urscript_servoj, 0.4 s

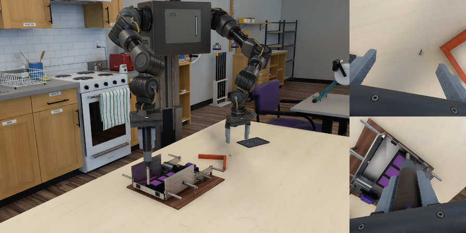R joints 83 31 -124 43 -58 22 -49, 623 -458 203, 0 0 -100, -34 -94 0, 30. L joints 60 8 -97 68 -68 -23 -35, 483 81 85, 0 0 -100, -5 -100 0, 100. Torso joints 922. Base. Camera 1646 -928 602, -84 48 -26, 50 87 -2
servoj([1.4433, 0.5382, -2.1612, 0.7557, -1.0137, 0.3795, -0.8606]) # right
rq_move(185) # right
servoj([1.0544, 0.1431, -1.6913, 1.1940, -1.1867, -0.3959, -0.6154]) # left
rq_move(24) # left
set_torso([0.922])
set_base([0.000, 0.000, 0.0000])

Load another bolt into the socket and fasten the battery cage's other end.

servoj([1.4464, 0.5417, -2.1587, 0.7638, -1.0155, 0.3752, -0.8585]) # right
rq_move(255) # right
servoj([1.0408, 0.0684, -1.6348, 1.0659, -1.2079, -0.4121, -0.4300]) # left
set_base([0.000, 0.000, 0.0004])
